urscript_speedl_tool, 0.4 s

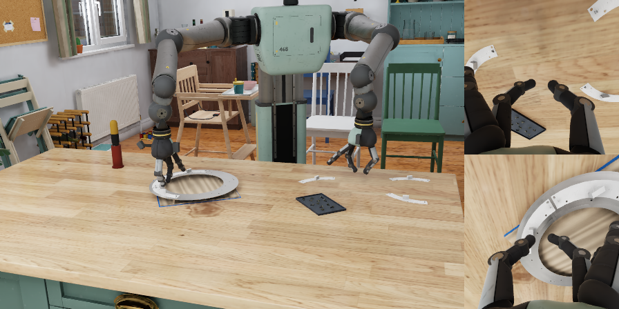R -243 563 1629, 0 100 0, 30 0 95, 20, tips 0 -20 144, 23 103 129, 0 18 147, -23 99 132. L 413 558 1661, -3 100 4, 85 4 -52, 20, tips 0 20 145, 23 -102 129, 0 -18 147, -23 -102 129. Base. Camera 622, -1 28 96, 100 4 0

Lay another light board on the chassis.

speedl(in_tool([0.001, 0.107, -0.013, 0.00, 0.00, 0.00]), a=5) # right
rq_move(215) # right
set_thumb([0.000, 0.000, 0.000]) # right
set_index([0.000, 0.000, 0.000]) # right
set_middle([0.000, 0.000, 0.000]) # right
set_ring([0.000, 0.000, 0.000]) # right
speedl(in_tool([0.000, 0.000, 0.000, 0.00, 0.00, 0.00]), a=5) # left
rq_move(215) # left
set_thumb([0.000, 0.000, 0.000]) # left
set_index([0.000, 0.000, 0.000]) # left
set_middle([0.000, 0.000, 0.000]) # left
set_ring([0.000, 0.000, 0.000]) # left
set_base([0.000, 0.000, 0.000])
